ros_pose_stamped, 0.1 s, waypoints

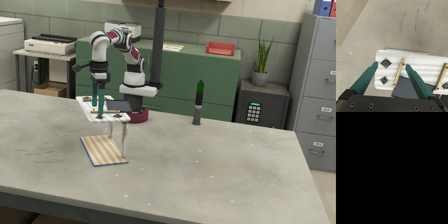R 540 9 225, -1 0 -100, -82 -58 1, 80. Camera 1778 473 669, -94 -15 -32, -19 98 9
pose: {position: {x: 0.5399, y: 0.0091, z: 0.2254}, orientation: {x: 0.889, y: -0.459, z: -0.004, w: 0.005}}
gripper: {position: 0.0800}

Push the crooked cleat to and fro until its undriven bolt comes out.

pose: {position: {x: 0.5406, y: 0.0091, z: 0.2116}, orientation: {x: 0.888, y: -0.460, z: 0.001, w: 0.003}}
